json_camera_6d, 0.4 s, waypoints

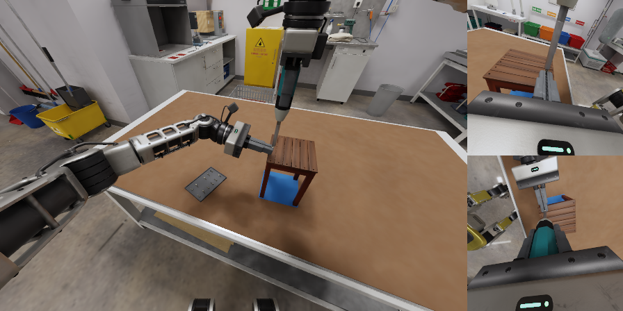R 115 -131 348, 0 73 69, 28 -66 70, 34. L 103 -19 458, 94 33 -8, -29 66 -69, 2. Base. Head 0 44. Camera 531, 0 -72 -70
{"right": {"position": [0.115, -0.131, 0.348], "rotation": [-0.961, -0.189, 0.202, 0.277, -0.661, 0.697], "gripper": 0.034}, "left": {"position": [0.103, -0.019, 0.458], "rotation": [0.173, -0.672, -0.721, -0.295, 0.663, -0.688], "gripper": 0.002}, "base": [0.000, 0.000, 0.000], "head": [-0.001, 0.770]}

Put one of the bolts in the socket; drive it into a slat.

{"right": {"position": [0.114, -0.129, 0.349], "rotation": [-0.961, -0.189, 0.201, 0.276, -0.663, 0.696], "gripper": 0.001}, "left": {"position": [0.103, -0.019, 0.458], "rotation": [0.173, -0.671, -0.721, -0.295, 0.663, -0.688], "gripper": 0.000}, "base": [0.000, 0.000, -0.001], "head": [-0.001, 0.769]}
